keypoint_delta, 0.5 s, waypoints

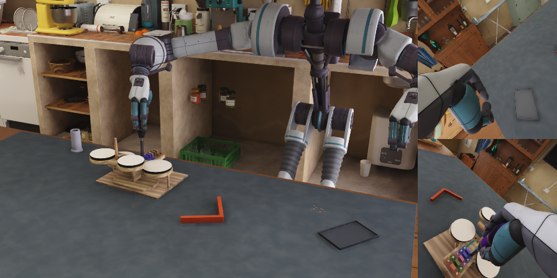R -234 584 1632, -1 100 -6, -11 -6 -99, 24, tips 22 36 153, 33 80 154, 9 82 154. L 518 510 1224, 0 100 0, 59 0 81, 0, tips 24 -44 134, 27 -72 135, 9 -54 93. Base. Camera 1547, 0 37 93, 100 0 0

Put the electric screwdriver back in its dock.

R500499500498499485502501514t501526491i499491498m499484493 L500500500t500500499i500501500m500500500 B500500500
